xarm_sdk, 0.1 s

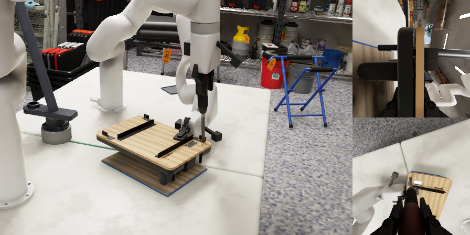R 511 -43 284, 6 8 -99, -25 -96 -9, 33. L 447 -19 82, -14 -99 -2, -1 -2 100, 24. Camera 670 -1010 610, -22 89 -40, 96 26 5
right.set_servo_cartesian([510.8, -42.8, 283.9, -174.6, -2.1, -15.0])
right.set_gripper_position(315)
left.set_servo_cartesian([447.4, -19.2, 82.5, 91.0, -0.4, -8.1])
left.set_gripper_position(231)

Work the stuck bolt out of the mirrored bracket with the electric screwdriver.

right.set_servo_cartesian([512.4, -45.5, 283.0, -175.4, -1.5, -6.5])
right.set_gripper_position(15)
left.set_servo_cartesian([444.3, -22.1, 76.7, 93.1, -0.2, -7.6])
left.set_gripper_position(3)
